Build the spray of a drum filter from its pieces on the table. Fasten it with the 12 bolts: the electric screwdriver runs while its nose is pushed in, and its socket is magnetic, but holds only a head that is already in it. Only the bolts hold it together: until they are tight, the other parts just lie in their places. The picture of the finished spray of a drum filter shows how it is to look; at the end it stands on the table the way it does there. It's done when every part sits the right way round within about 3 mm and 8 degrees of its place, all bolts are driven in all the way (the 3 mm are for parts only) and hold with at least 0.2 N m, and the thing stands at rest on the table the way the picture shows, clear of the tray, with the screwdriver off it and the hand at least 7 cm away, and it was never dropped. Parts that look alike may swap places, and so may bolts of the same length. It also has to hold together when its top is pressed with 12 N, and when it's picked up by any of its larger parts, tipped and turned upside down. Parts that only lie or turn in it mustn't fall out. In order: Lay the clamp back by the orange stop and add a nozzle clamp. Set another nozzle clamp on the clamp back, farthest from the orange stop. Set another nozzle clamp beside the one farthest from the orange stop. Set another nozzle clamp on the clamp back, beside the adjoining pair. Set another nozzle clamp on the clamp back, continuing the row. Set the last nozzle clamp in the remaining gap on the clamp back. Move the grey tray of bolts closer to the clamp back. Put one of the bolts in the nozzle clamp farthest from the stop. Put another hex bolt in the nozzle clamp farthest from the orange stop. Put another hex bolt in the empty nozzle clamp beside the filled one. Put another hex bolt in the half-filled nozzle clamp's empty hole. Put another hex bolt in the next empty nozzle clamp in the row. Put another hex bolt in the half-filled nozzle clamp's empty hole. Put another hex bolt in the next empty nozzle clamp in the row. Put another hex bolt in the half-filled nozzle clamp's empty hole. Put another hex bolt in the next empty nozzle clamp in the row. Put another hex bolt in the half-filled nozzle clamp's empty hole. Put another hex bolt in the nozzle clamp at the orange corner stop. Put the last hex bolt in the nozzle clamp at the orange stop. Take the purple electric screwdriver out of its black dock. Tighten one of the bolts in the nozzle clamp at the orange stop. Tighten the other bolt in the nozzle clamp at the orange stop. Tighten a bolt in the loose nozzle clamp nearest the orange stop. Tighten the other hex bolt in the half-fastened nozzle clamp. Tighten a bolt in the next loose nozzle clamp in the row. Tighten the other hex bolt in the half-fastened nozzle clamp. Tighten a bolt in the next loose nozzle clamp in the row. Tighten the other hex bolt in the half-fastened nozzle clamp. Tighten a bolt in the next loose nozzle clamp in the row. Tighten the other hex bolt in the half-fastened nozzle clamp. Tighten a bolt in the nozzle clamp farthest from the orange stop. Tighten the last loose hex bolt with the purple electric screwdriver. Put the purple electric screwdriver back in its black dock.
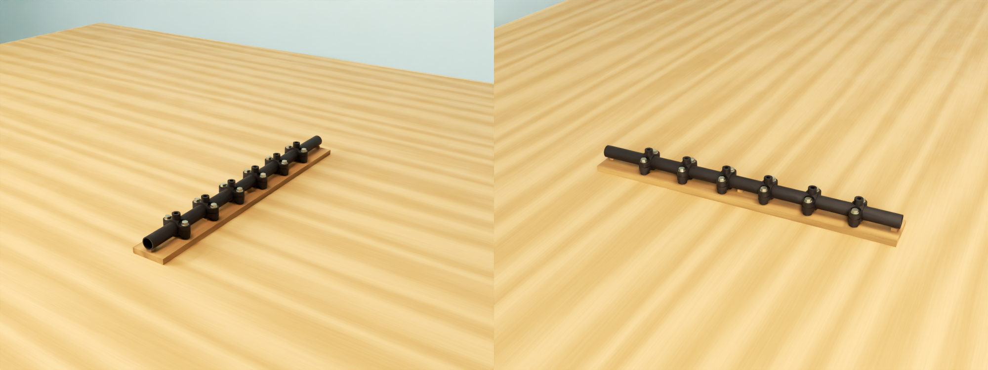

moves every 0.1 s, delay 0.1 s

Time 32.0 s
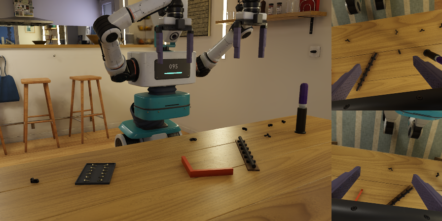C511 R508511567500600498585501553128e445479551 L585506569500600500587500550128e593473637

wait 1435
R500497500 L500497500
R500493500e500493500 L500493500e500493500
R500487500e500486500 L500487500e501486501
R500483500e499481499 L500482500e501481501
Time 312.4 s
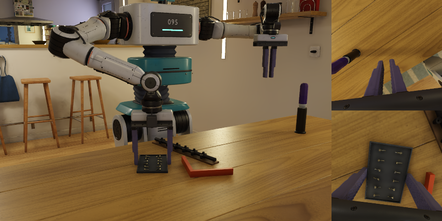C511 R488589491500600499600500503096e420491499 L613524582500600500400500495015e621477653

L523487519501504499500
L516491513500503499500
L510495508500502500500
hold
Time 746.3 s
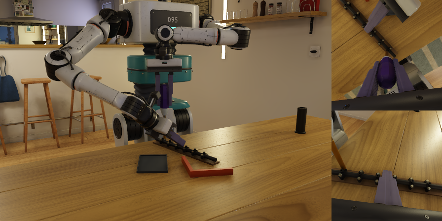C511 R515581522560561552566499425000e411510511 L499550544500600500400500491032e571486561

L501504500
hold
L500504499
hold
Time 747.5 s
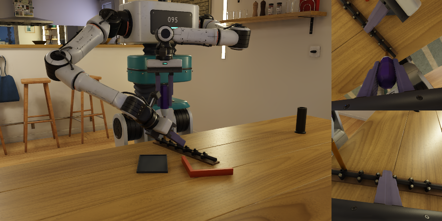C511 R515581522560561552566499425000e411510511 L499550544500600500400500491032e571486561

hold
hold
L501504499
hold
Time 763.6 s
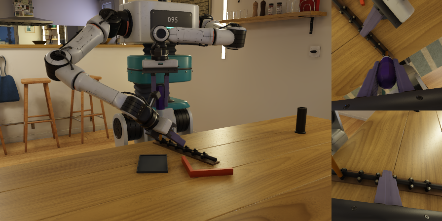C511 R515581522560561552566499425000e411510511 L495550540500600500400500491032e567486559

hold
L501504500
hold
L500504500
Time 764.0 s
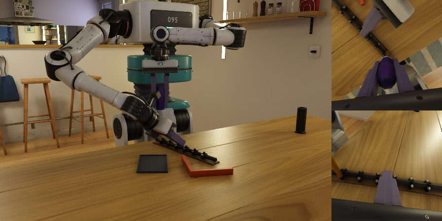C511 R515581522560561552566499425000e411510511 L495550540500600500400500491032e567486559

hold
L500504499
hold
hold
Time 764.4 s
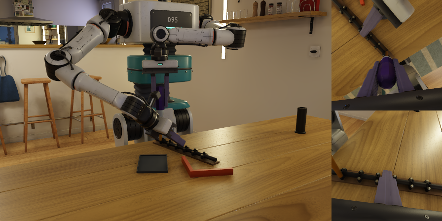C511 R515581522560561552566499425000e411510511 L495551540500600500400500491032e566486559

hold
hold
hold
hold
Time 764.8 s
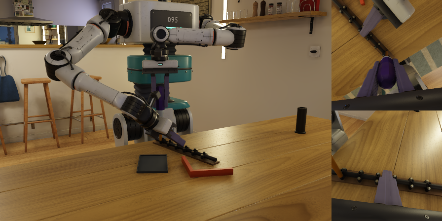C511 R515581522560561552566499425000e411510511 L495551540500600500400500491032e566486559

hold
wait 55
L501502500
L500498500e501503501
L502489500
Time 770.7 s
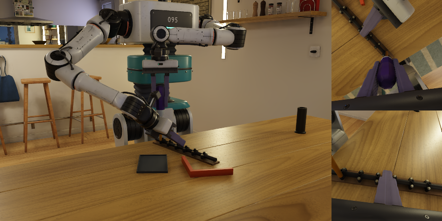C511 R515581522560561552566499425000e411510511 L495550540500600500400500491032e567486559

L505476501
L514466504
L527468508
R498506501 L539475511e538478513
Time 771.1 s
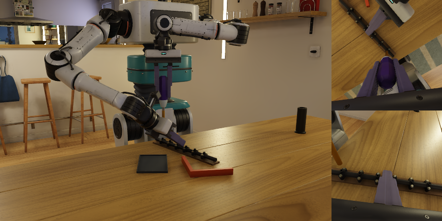C511 R515581522560561552566499425000e411510511 L504537543500600500400500491032e573481561

R498505500 L547484513
R496501499 L550490514e546489525
R492493495499500502500 L552493515
R489480490497500503540 L552492516
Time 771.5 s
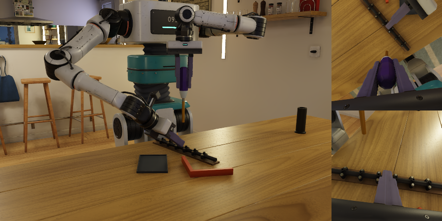C511 R513580521559562552566500425000e410508511 L524532548499600500400499491032e594475571

R483470484494500506500 L552492516
R477466480492500510500 L551492515
R473465477490500513500 L551493515
R472466476489500513500 L551493515
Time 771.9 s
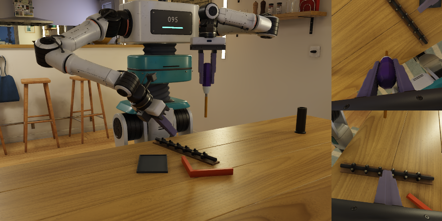C511 R504565513549576543566500425016e402495509 L546529555499600500400499491032e611475590

R473469477490499513500 L551493515
R475473479491499512500 L551492515
R479478482492500510500 L551492515
R485484487494500507500 L551491515
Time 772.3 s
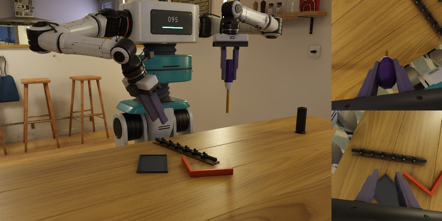C511 R493553504535589530566500425040e399486509 L569526561499600500400499492032e621474612

R491490492497499504500 L551492515
R495495496499499502500 L551492514
R498499499500500501500 L551492514
L551492515
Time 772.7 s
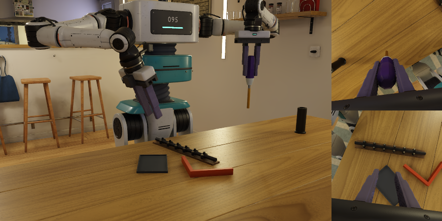C511 R490550502531591528566501425040e398485508 L595522569499600500400499491032e624473632

L551492515
L551492514
L551493514
L551493515
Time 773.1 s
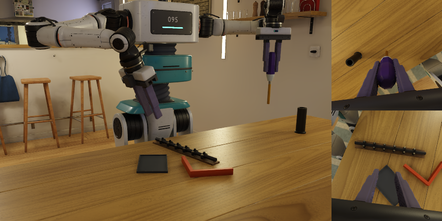C511 R490550502531591528566501425040e399485508 L618519575499600500400499491032e623472645

L551494514
L550496514
L548498514
L544500513
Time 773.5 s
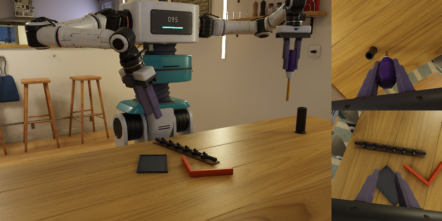C511 R490550502531591528566501425040e399485508 L638518581499600500400499491032e622472650

L537503511
L528505508
L518508504
L509509502
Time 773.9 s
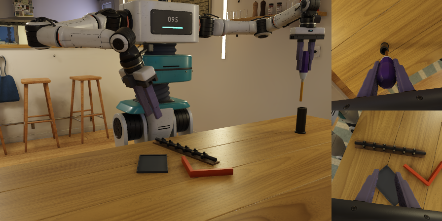C511 R490550502531591528566501425040e399485508 L651520584499600500400499491032e622472650

L504506500
L501502500499500500500
hold
hold
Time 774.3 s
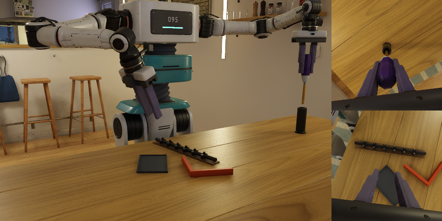C511 R490550502531591528566501425040e399485508 L652522585499600500400499492032e622473651

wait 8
L500500500
L500504500
L499510501
L499517501
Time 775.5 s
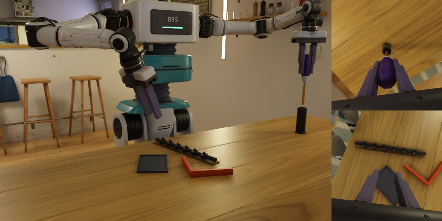C511 R490550502531591528566501425040e399485508 L652524584499600500400499492032e622473652

L500523500
L500527500
L500528501
L500528501
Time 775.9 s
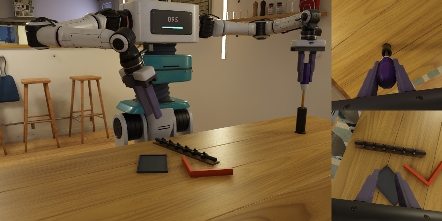C511 R490550502531591528566501425040e399485508 L651537585499600500400499492032e621475653

L500527500
L500526499e500501499
L500524500
L500518500
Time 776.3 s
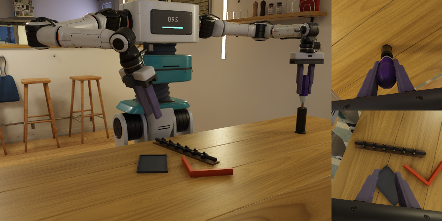C511 R490550502531591528566501425040e399484508 L652549585499600500400499491032e621476653

R500500500 L499513500
L499507500
L500503500
L500501500
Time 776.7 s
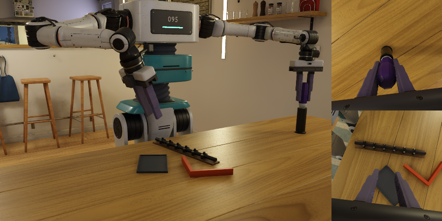C511 R490550502531591528566501425040e399485508 L651553585499600500400499492032e621477653

hold
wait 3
L500500500500500500525
hold
hold
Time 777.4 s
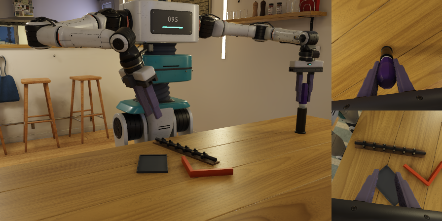C511 R490550502531591528566501425040e399485508 L651553585499600500400499492052e621477652

hold
hold
L500496501
L500491501
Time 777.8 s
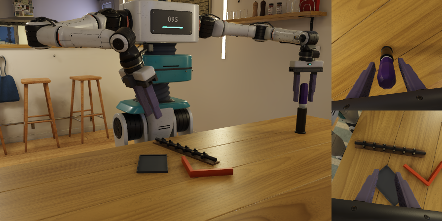C511 R490550502531591528566501425040e399485508 L652552585499600500400499492057e621477653

L500479500
L500465500
L500455500
L498451501
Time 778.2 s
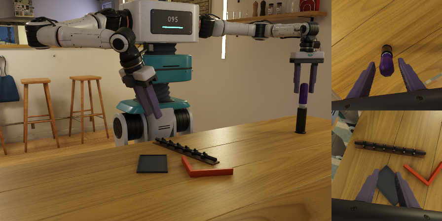C511 R490550502531591528566501425040e399485508 L651536585500600499400499492057e621475653

L493457503
L485467506
L481480509
L480492510
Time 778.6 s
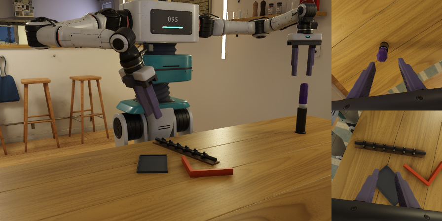C511 R490550502531591528566501425040e399485508 L645523588500600499400500492057e620472656

L486498506
hold
hold
L500501500
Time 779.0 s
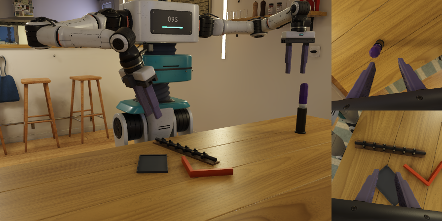C511 R490550502531591528566501425040e399485508 L642523589500600500400499492057e620472659

hold
hold
hold
hold
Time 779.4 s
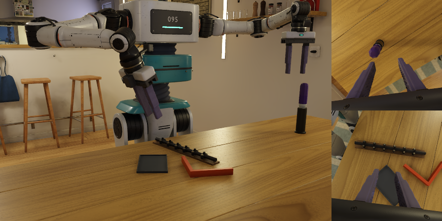C511 R490550502531591528566501425040e399485508 L642523589499600500400499492057e620472659

hold
hold
hold
hold
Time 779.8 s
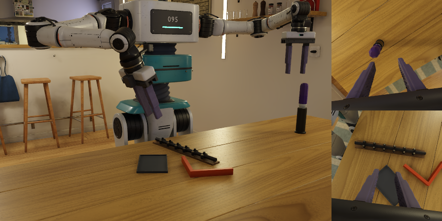C511 R490550502531591528566501425040e399485508 L642523589499600500400499492057e620472659

done
